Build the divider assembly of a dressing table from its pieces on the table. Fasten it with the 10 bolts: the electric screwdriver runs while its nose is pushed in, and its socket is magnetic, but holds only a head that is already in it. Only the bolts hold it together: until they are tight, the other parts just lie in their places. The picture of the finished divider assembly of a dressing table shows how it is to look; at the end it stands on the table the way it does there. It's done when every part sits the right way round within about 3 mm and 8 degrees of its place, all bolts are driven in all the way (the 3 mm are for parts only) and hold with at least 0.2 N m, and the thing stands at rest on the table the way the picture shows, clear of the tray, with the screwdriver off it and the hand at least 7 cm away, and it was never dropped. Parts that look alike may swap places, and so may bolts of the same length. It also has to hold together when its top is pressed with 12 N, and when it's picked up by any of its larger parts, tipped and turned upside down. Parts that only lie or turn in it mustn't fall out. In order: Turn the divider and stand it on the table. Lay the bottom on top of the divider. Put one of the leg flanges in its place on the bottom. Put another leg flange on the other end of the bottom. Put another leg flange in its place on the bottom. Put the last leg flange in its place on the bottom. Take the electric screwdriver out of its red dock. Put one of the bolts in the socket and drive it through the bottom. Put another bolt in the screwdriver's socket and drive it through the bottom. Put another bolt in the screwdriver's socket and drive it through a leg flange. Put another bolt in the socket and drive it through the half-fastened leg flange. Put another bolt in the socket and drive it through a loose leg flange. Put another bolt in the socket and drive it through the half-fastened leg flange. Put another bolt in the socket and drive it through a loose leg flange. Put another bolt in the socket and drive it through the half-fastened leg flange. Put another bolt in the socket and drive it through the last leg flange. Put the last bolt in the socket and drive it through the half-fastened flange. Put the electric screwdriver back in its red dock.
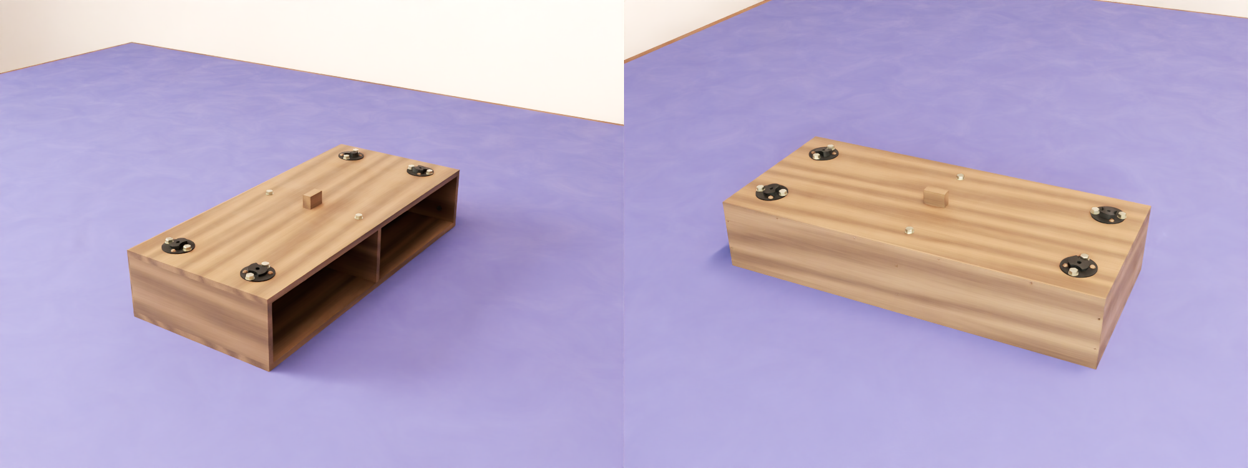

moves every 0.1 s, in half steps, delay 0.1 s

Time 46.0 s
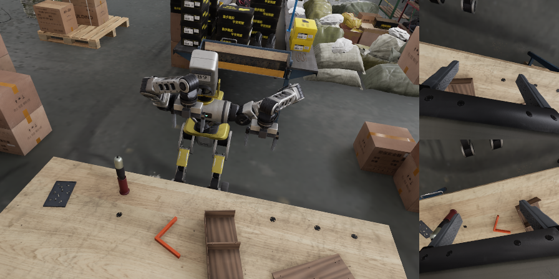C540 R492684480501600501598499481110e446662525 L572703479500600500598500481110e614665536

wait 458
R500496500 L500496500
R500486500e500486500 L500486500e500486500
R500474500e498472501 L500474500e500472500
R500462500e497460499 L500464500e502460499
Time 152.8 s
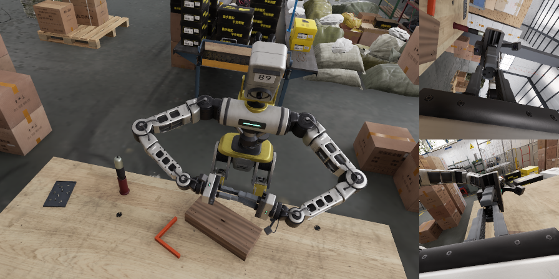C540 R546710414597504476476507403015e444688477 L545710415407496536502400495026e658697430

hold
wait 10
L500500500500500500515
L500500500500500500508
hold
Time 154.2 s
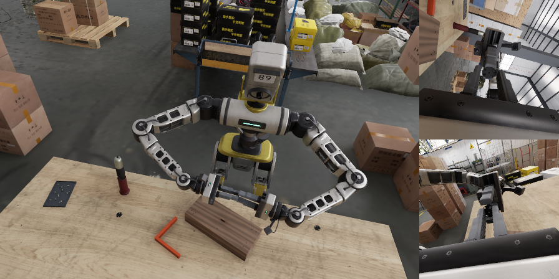C540 R546710414597504476476507403014e444688477 L545710415407496536502400494041e658697430

hold
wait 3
R487500504499500503500 L513502496
R468502511498500507500 L533502487
R458516520497498522500 L559506480497500497500
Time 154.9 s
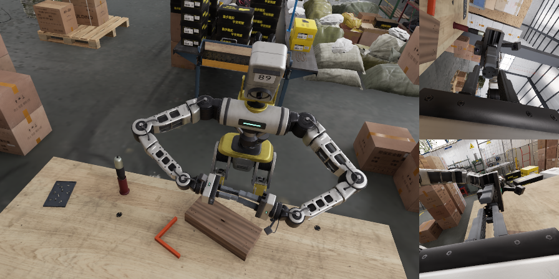C540 R545710415597505476476506403014e444688478 L546711415407496536502400494034e659697430

R461532528496496544500 L580512479489500493500
R467540532494494557500 L593526488476500485500
R470544536492492564500 L597542501461502473500
R470546536493490566500 L597550512451508466500
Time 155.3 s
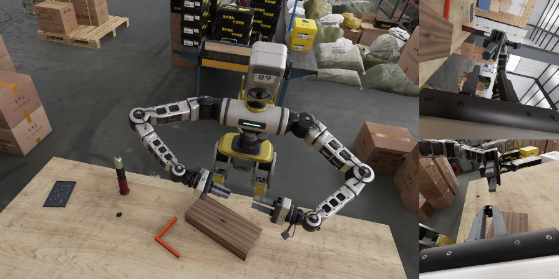C540 R537716420593531478478496402014e440676483 L562714411407505535496400504034e668693436

R467546534495486565500 L598552515445510464500
R465544535498484564500e530412483 L600552515445514462500
R463542536498482564500e535428480 L599546513446518459500e539462548
R462542538501480565500e538438470 L599546513450522458500
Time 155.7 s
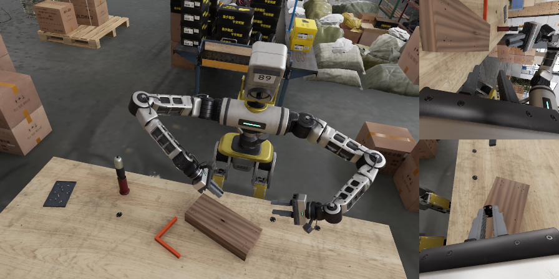C540 R530726428570570484493484401014e444655482 L584725414415543532472414542034e679685447

R462540536503480565500e542450463 L602546514452526459500
R462538536505478564500e542470454 L604546514454528458500
R461536534508476561500e540488449 L605546511457530455500
R466544530507480552500e536510444 L607546510461534454500
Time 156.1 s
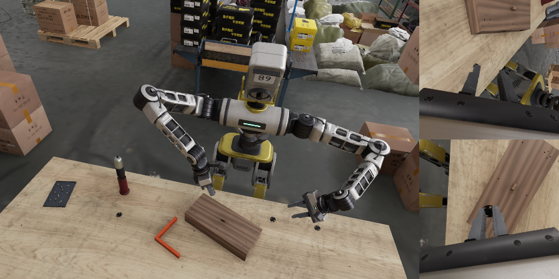C540 R522735436532595493515488402014e453645475 L606735417439576523461446575034e686679458

R473556526508484542500e530532444 L607546510463536453500
R484552516505490526500e515544457 L605548511468536454500
R493540504501496510500e498546475 L601552512471536453500
R496524501 L586558511478532459500
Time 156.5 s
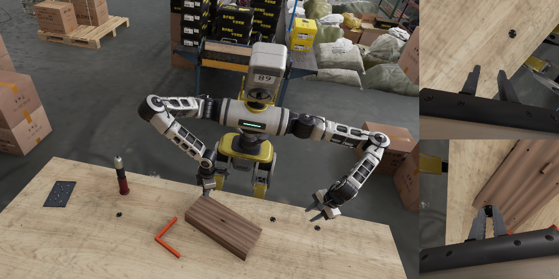C540 R516745442501600500529499404014e459651464 L630745419474596510471482594034e690678468

R498510501 L568560507485524467500
L544556504491514480500
L520544502497506491500
L504526499
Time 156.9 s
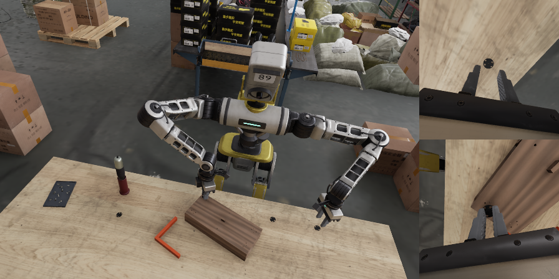C540 R515749442500600500530500404014e458654462 L644757421498600500486499599034e691678471

L500510500
hold
hold
hold
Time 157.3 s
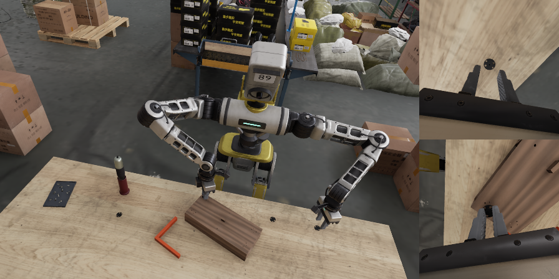C540 R515749442501600500530500405014e458654462 L645761421500600500487500599034e690678470

hold
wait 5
R500510500e491520503
R498520501499500496500e481540506
R496524501e479540507
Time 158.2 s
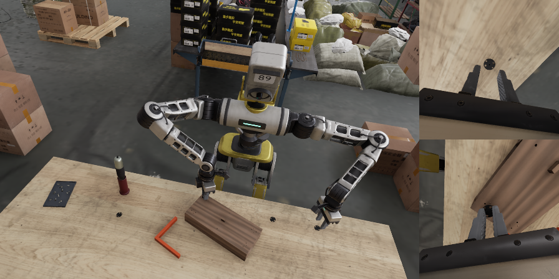C540 R515750442501600500530500405014e457656462 L645761421500600500487500599034e690679470

R498522501
R500518500e494526500 L500502500
R499510498
R500506500
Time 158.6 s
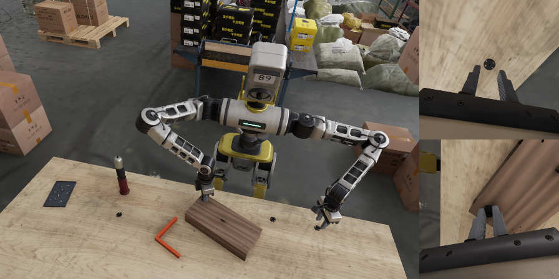C540 R515754442502600499530499404014e454663463 L645761421500600500487500599034e690678470

Re496508501
hold
hold
hold
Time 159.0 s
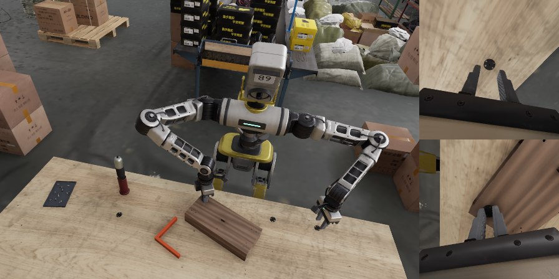C540 R515755442502600499530499405014e454665463 L645761421500600500487500599034e690679470

hold
R497500499
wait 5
R500502500500500500508
hold
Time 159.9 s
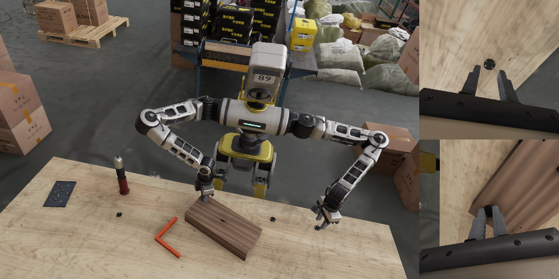C540 R515755442502600499530499405014e454665463 L645761421500600500487500599034e690679470

hold
hold
R500498500
R500488500
R500474500
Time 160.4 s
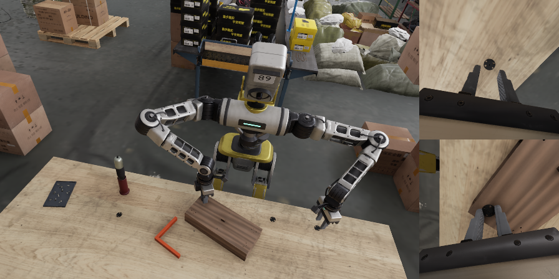C540 R515755442502600499530499405022e454665463 L645761421500600500487500599034e690679470

R500466500
R500464500
R500468500
R501476502
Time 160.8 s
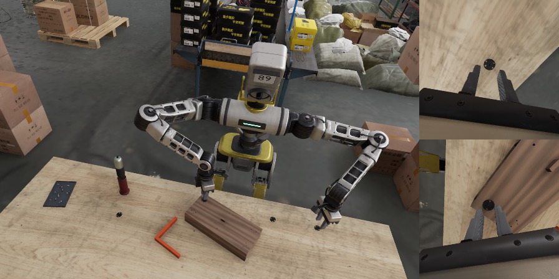C540 R515747442502600499530499405022e453662466 L645761421500600500487500599034e690679470

R501488502
R500496500
hold
hold
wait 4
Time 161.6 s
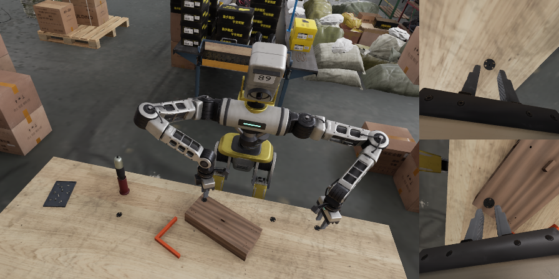C540 R515745442502600499530499405022e452660467 L645761421500600500487500599034e690679470

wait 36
L500508500
L500522500500502500500
L499534503
L499538503498502501500
L501534502
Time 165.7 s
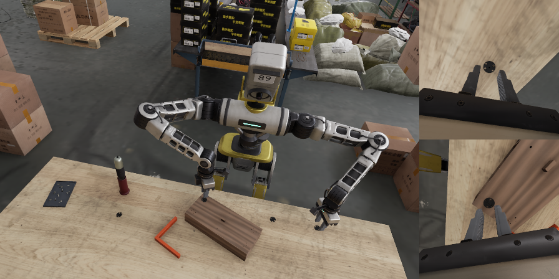C540 R515745442502600499530499405022e452660467 L645765421500600500488500599034e690679468

L500526500
L500516500
hold
L502504499500500500497
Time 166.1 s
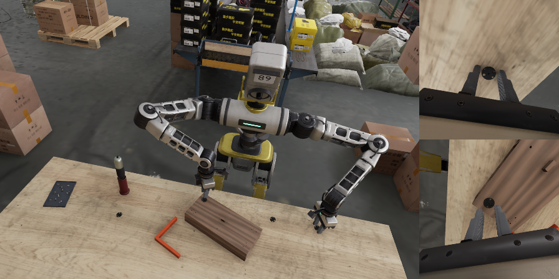C540 R515745442502600499530499405022e452660467 L645770422499600500488500599034e689680466

hold
L503504501500500500497
hold
L503504501500500500497
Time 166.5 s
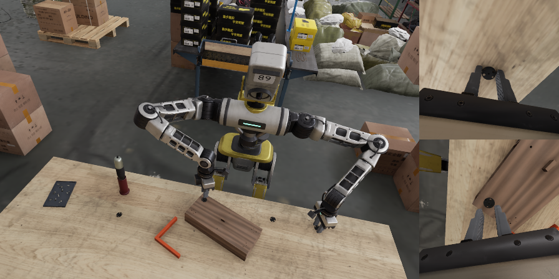C540 R515745442502600499530499405022e452660467 L645770422499600500488500599028e689680466

hold
L500504500500500500497
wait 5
R501492497499500498500 L500494500
R503478497499498496500 L498474501
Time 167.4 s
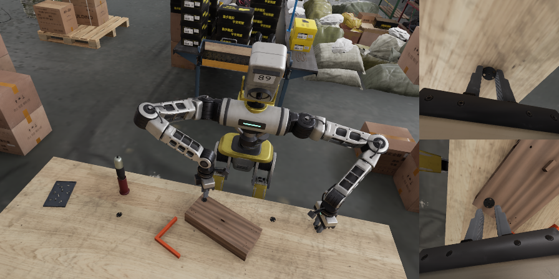C540 R515745442502600499530499405022e452660467 L645770422500600500488500599025e689680466

R506470494496494489497 L485450499501500508500
R512472485494488475508 L454436496504500524500
R518474477490482463500e464516550 L426434493506498536500
R521474474487478456500 L406440491506498544500
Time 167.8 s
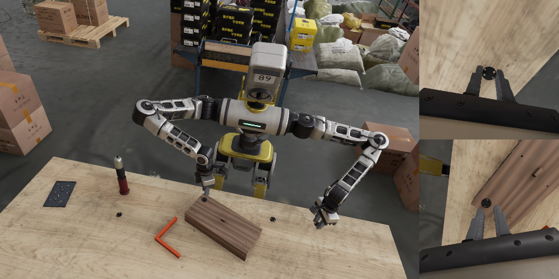C540 R516739440512599497534493406020e448660472 L640761421491600501488498599025e690679469

R523472473484478453500 L396446493506498551500
R523472473480478454500 L394448492508498554500
R522470471478478455500 L394448492508498556500
R522466471476480455500 L392448492508498556500
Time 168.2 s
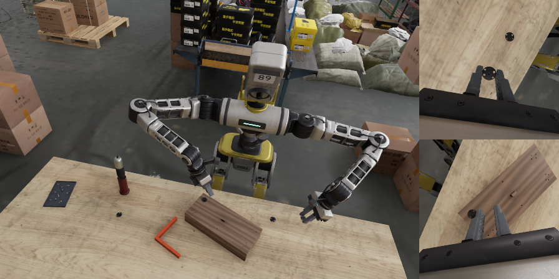C540 R521733435546588490542469415020e441667483 L619749419457590505489489599025e690678467

R520466472475482456500 L394446492508498554500
R521466474473482456500 L394446493508498554500
R520464472472484455500 L396446493508498556500
R518464473470486455500 L398446492510498556500e476518455
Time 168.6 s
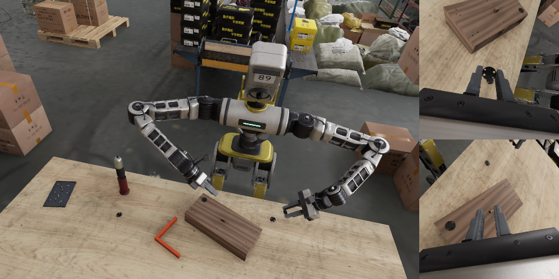C540 R526726428574566484538441429020e438675490 L596737418425565509494480598025e687681460

R516464473468488456500 L398444492510498556500
R517464475468490456500 L398444492510498554500
R517464475468492456500 L401446493510498554500e461554452
R516464473467494458500 L404442490508498554500
